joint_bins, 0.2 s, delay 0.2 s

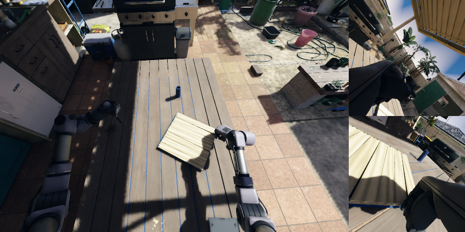R joints 10 12 89 33 -68 -36, 522 -286 784, 0 1 -100, 83 55 1, 0, tips 21 44 81, 20 44 123, 5 44 74, -11 40 66, -27 37 59. L joints 21 35 80 126 -68 12, 556 258 1082, -18 -98 11, -98 17 -7, 0, tips 35 -63 103, 21 -37 69, 5 -36 68, -11 -32 63, -26 -33 57. Torso joints 564. Base. Head 0 60. Camera 226 0 1581, 50 0 -87, 0 -100 0

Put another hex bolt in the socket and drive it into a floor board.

128 128 128 128 128 128 0 128 128 128 128 128 128 128 128 128 128 128 128 128 128 128 128 128 128 128 128 128 0 128 128 128 128 127 128 128 129 128 128 128 128 128 128 128 128 128 128 128 128 128
